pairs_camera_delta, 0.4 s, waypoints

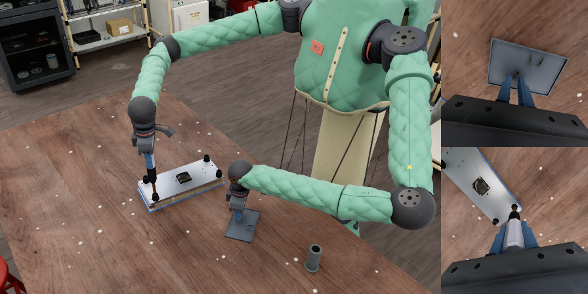R -242 49 1290, 0 79 62, 7 62 -78, 29. L 66 247 1359, 0 78 62, -27 60 -75, 15. Base. Camera 1061, 0 -78 -62

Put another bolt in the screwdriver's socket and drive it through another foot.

R: position x=+0 y=+4 z=+3 rotation rx=+0.1 ry=+0.0 rz=+0.1 grip=-10 | L: position x=+2 y=+8 z=+6 rotation rx=+0.0 ry=-0.4 rz=-0.2 | base forward=+0 left=+0 turn_left=+0.0
